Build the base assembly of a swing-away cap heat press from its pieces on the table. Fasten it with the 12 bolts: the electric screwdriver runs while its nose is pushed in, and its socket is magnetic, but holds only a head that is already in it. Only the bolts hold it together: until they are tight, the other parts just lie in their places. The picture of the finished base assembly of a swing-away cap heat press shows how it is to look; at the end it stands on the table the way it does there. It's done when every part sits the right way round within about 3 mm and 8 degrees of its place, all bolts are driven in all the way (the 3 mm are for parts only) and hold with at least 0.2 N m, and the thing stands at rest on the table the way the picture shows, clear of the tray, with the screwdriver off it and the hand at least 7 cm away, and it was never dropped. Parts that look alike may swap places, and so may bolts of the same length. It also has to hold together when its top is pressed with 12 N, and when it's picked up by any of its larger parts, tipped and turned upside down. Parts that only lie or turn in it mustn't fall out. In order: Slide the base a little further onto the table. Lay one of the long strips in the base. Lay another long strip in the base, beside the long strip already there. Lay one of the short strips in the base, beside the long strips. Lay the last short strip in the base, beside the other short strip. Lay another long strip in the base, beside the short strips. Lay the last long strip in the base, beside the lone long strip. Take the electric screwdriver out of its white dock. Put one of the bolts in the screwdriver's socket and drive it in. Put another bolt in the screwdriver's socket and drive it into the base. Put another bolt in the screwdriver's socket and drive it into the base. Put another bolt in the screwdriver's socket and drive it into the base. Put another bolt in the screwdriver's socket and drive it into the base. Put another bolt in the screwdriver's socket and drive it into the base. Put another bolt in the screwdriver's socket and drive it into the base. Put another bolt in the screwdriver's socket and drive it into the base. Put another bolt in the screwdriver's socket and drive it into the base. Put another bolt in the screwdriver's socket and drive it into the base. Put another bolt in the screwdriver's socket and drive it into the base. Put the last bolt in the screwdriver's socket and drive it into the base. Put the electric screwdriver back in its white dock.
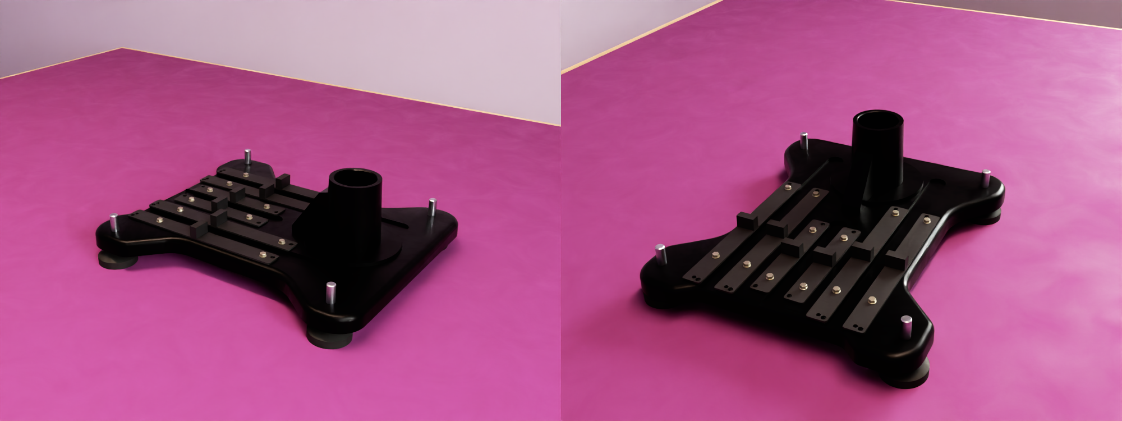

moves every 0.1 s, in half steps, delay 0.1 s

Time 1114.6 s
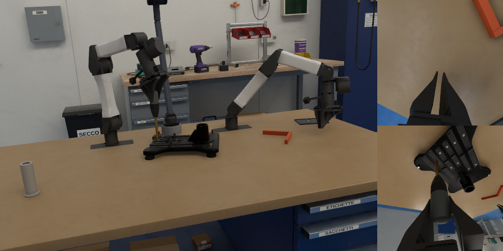C514 R459564606532591475562500579037 L643610630500597477457521588011

L546510646521486499500
L539514645520486500500
L529516643521488502500
L522516644520488503500
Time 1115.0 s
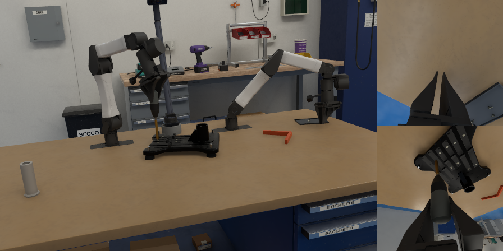C514 R459564606532591475562500579037 L651611651503599485449515584011

L516514647520488503500
L510514647518486504500
L506510643518486504500
L502510636517486506500
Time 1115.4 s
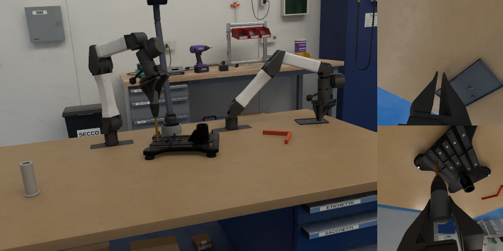C514 R459564606532591475562500579037 L655612675504600494440508579011

L498508623517488506500
L494508607514490506500
L491510588510490504500
L492514566507492504500
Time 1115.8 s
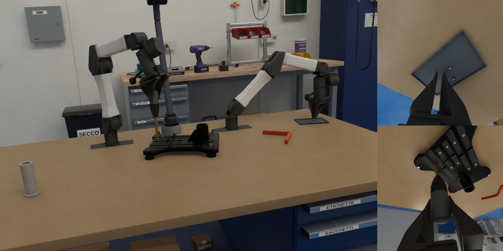C514 R459564606532591475562500579037 L656613691503600500434502575011

L491514542
L494512523501498501500
hold
hold
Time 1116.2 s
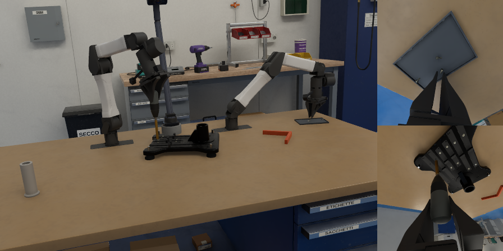C514 R459564606532591475562500579037 L654615697501600501431500572011

hold
hold
hold
hold
hold
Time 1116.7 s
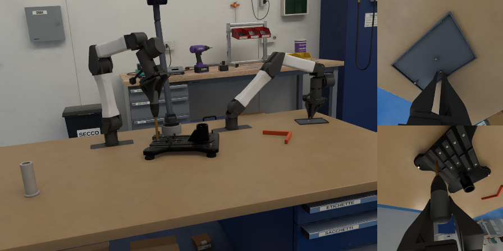C514 R459564606532591475562500579037 L654615697502600501431500572011

hold
hold
hold
hold
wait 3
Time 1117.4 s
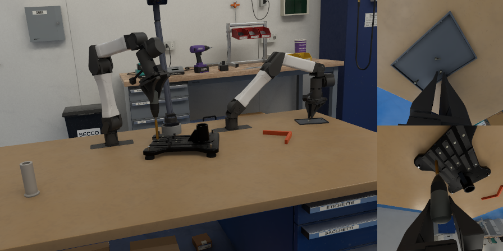C514 R459564606532591475562500579037 L654615697502600501431500572011

hold
hold
hold
hold
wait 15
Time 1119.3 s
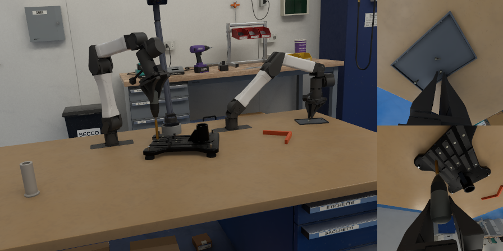C514 R459564606532591475562500579037 L654615697502600501431500572011

hold
hold
hold
hold
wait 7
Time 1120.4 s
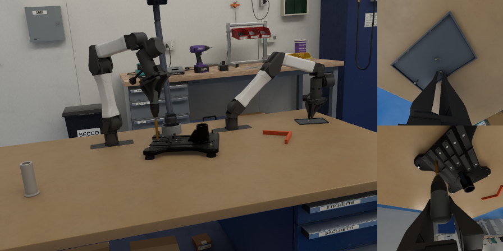C514 R459564606532591475562500579037 L654615697502600501431500572011

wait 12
R510496493 L500498500
R511496494 L500498497500502500500
R513500493 L500498494
R514502492
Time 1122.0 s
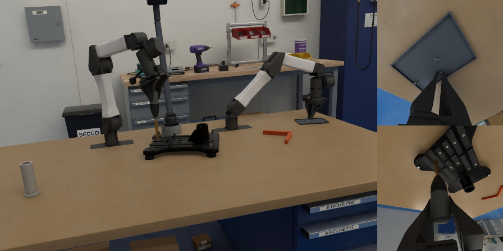C514 R459565606532591475562500579037 L654615697501600501431500572011

R514506489497500494500 L501500496
R514508489 L504504499500500497500
R516508490497500494500 L504510501
R514508492 L501514501
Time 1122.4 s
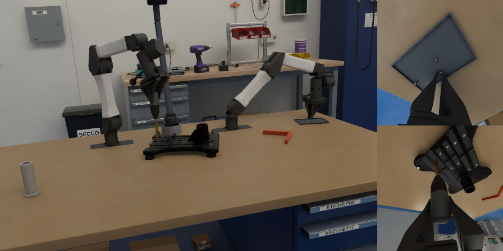C514 R459566606532592475562500578037 L654616697501600501431500573011

R513506493 L501512501
R513504493497500494500 L503506500500500497500
R511500492
hold
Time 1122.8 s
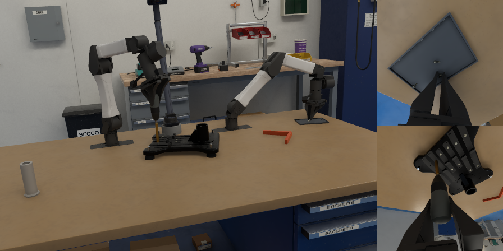C514 R460568605531592476562500578037 L654617697501600501431500573011

R511498492
hold
R514498492
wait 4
R516496490
hold
hold
R516498490496498493500
R516498490
R517498489
hold
hold
R520498489
hold
R520496489
R521496487494498491500
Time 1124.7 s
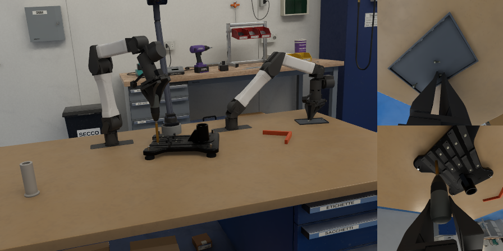C514 R460568605531592476562499578037 L654617697501600501431500573011

hold
hold
hold
R521498487
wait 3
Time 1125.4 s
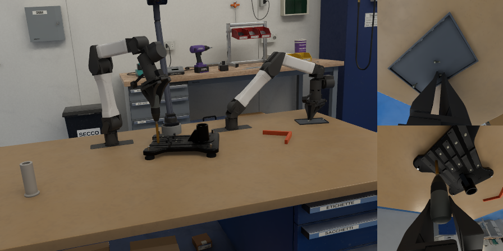C514 R460569605532592476562499579037 L654617697501600501431500573011

hold
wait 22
R516494490 L503502500500500500489
R513498493496498496500
R510502496
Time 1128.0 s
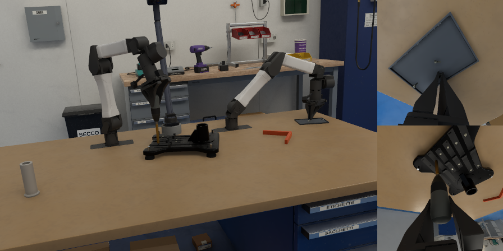C514 R460569605531592476562499579037 L654617697502600501431500573006

R507508496497498497500 L501502501
R504512499499500499500 L500502500500500500500
R500516500500500500500
R499518501 L499502501
